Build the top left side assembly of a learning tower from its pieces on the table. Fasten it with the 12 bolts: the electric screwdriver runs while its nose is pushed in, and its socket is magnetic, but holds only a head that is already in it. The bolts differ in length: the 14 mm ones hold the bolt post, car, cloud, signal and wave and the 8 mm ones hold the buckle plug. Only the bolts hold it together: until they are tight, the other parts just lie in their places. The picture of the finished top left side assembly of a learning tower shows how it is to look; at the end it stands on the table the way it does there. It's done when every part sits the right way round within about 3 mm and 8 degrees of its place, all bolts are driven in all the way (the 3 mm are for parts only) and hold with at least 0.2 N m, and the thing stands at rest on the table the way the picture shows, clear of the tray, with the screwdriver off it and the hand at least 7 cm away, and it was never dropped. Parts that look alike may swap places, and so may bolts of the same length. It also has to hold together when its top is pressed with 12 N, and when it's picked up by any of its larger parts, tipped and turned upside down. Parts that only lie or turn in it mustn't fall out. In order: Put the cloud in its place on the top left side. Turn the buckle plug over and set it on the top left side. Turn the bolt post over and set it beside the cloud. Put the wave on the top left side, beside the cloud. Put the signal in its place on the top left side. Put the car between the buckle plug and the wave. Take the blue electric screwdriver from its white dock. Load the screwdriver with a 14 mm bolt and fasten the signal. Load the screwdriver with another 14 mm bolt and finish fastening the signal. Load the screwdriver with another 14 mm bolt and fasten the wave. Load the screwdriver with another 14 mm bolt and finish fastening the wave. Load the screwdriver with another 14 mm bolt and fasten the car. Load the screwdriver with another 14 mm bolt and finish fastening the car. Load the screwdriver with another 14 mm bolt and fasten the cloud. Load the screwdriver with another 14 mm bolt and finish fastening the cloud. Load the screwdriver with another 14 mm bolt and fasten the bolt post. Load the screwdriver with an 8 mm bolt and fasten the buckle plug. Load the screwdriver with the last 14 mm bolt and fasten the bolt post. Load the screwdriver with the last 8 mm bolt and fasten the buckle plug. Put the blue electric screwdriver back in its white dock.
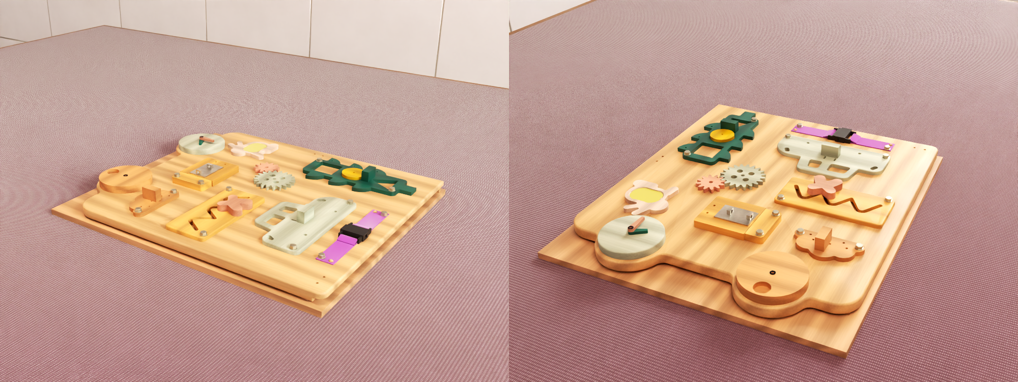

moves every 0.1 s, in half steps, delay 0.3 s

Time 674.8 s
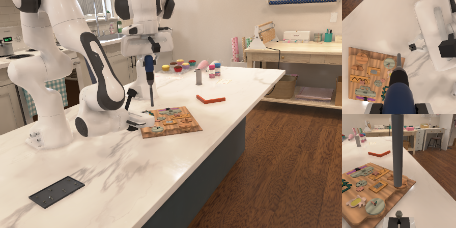C520 R470600539567515573573500432002e394484535 L476553546500600499408500461034e479498666

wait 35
R504500504
R510500513
R517500522500502500500
R523498528
R522498524500502500500
R516498518500502500500
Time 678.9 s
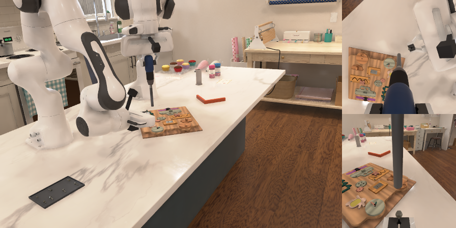C520 R471600540567515573574500432002e394484535 L476553546500600499408500461034e479498666

R509498511
R504496507
R503496500
R503496500
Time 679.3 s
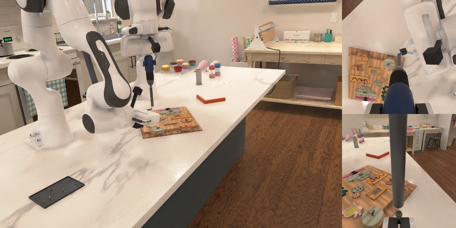C520 R475599545568515572572500431002e395484537 L476553546500600499408500461034e479498666

R500496500
hold
R500496500
hold
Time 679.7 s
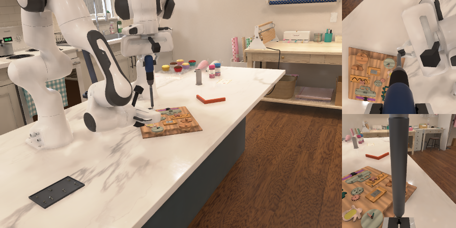C520 R476599546568515572572500431002e395484538 L476553546500600499408500461034e479498666

R500496500499494499500
R500498500500488500500
R500498500500502500500
R500498500500520500500
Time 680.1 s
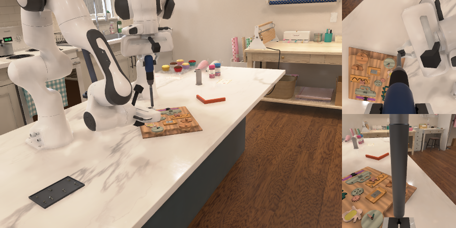C520 R476598546568515572572500431002e395483539 L476553546500600500408500461034e479498666

R500498500500516500500
R500498500500496500500
R500498500500490500500
hold
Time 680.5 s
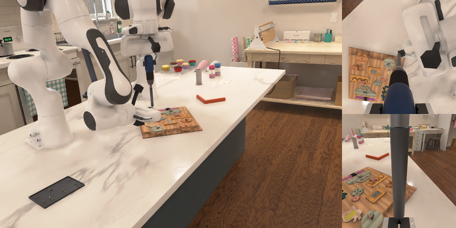C520 R476598546570515570570500429002e394483539 L476553546500600500408500461034e479498666

hold
hold
hold
hold
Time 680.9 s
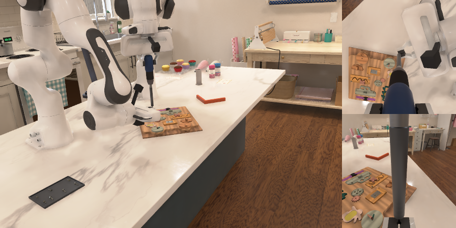C520 R476597546568515571572500431002e394483539 L476552546500600499408500461034e479498666

hold
hold
R500498500
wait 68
R500498500500500500514
R500498500500500500511
hold
hold
R500502500
hold
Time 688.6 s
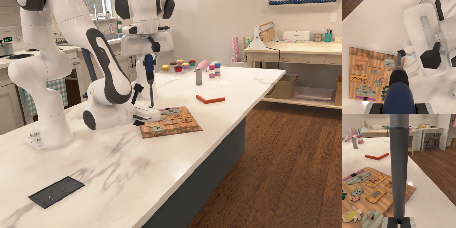C520 R476597546568515571572500431010e394483539 L476553546500600500408500461034e479498666

R500502500
R497502497 L501496501
R493502493 L501496501
R481504482500500503500 L506496506
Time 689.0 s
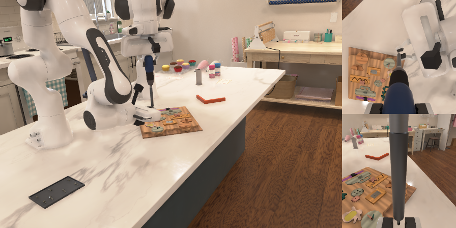C520 R476597546568515571572500431013e394483539 L476553546500600500408500461034e479498666

R471506469500502508497 L509498511
R460510455500504520507 L512500525500498500500
R450514443500504531500 L509506542500496500500
R442518430499508541500 L508512564500492500500
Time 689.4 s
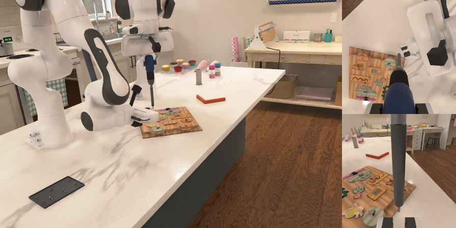C520 R473598543568516571572501430013e394483538 L477553547500600499408500461034e479497667

R438522426498512548500 L505520581500490500500
R437524425498514551500 L503524589500488500500
R435526420497516552500 L500526595500486500500
R437526419497520552500 L500526598503486500500
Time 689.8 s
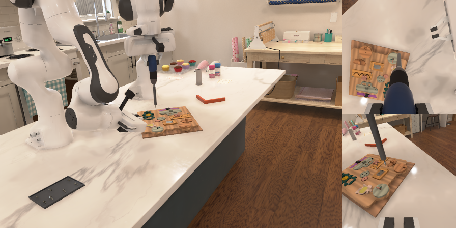C520 R462601530566533568566519427010e389481539 L479555557500600499410500457034e479490675

R437526419494522552500 L499526599503486500500
R437526419492524551500 L497526598503486500500
R435524418492526548500 L496524596501484499500
R432526420491528547500 L499524596501484499500
